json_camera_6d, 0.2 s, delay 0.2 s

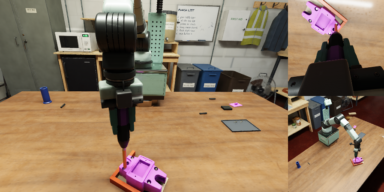R -55 80 372, -2 91 41, -95 12 -30, 32. Camera 1187, 3 -91 -41
{"arm": {"position": [-0.055, 0.080, 0.372], "rotation": [0.320, 0.391, -0.863, -0.947, 0.117, -0.298], "gripper": 0.032}}

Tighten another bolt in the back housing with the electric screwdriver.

{"arm": {"position": [-0.050, 0.067, 0.377], "rotation": [-0.014, 0.406, -0.914, -1.000, -0.020, 0.006], "gripper": 0.000}}
